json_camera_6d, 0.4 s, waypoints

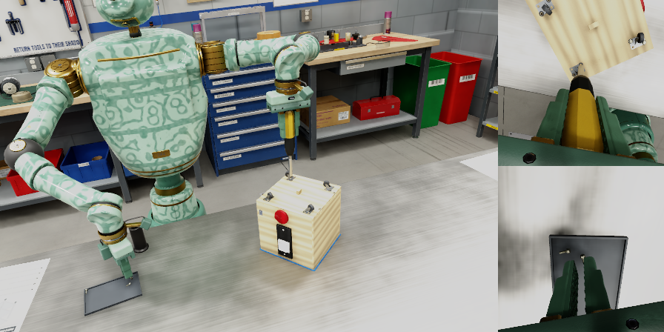R -337 291 988, 10 88 46, 60 32 -73, 9. L 115 -96 1018, 8 88 47, -96 19 -19, 28. Base. Camera 730, -9 -88 -46
{"right": {"position": [-0.337, 0.291, 0.988], "rotation": [0.792, -0.348, 0.502, 0.603, 0.317, -0.732], "gripper": 0.009}, "left": {"position": [0.115, -0.096, 1.018], "rotation": [0.262, 0.433, -0.863, -0.962, 0.194, -0.194], "gripper": 0.028}, "base": [0.000, 0.000, 0.000]}

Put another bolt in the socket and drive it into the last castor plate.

{"right": {"position": [-0.337, 0.291, 0.987], "rotation": [0.792, -0.348, 0.502, 0.603, 0.316, -0.732], "gripper": 0.009}, "left": {"position": [0.116, -0.089, 1.021], "rotation": [0.262, 0.432, -0.863, -0.961, 0.195, -0.194], "gripper": 0.000}, "base": [0.000, 0.000, 0.000]}
